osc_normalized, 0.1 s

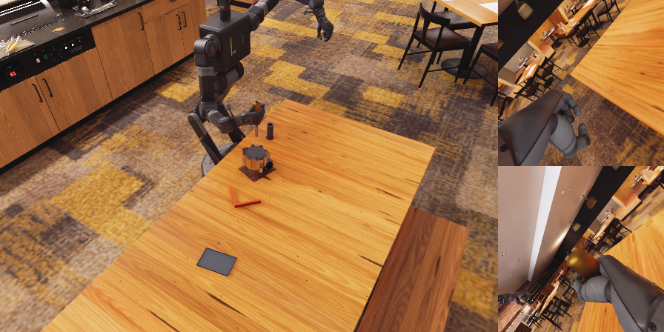R 423 -295 312, -3 100 8, 100 3 8, 0, tips 35 64 102, 20 38 68, 6 37 67, -9 33 63, -22 32 59. L 428 395 398, 0 0 -100, -94 34 0, 7, tips 18 -31 106, 18 -63 108, 6 -44 74, -10 -40 66, -21 -39 60. Base. Camera 1278 -1679 1383, -42 61 -67, 83 55 -2

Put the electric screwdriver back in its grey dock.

[-0.032, 0.131, -0.024, 0.001, -0.003, 0.017, 1.00, 0.000, 0.000, 0.000, 0.004, 0.000, -0.006, 0.000, 0.000, 0.000, 0.000, 0.000, 0.000, 0.000, 0.000, 0.000, 0.000, 0.000, 0.000, 0.000, 0.000, 0.000, 0.86, 0.000, 0.000, 0.000, 0.000, 0.000, 0.000, 0.000, 0.000, 0.000, 0.000, 0.000, 0.000, 0.000, 0.000, 0.000, 0.000, 0.000, 0.000]
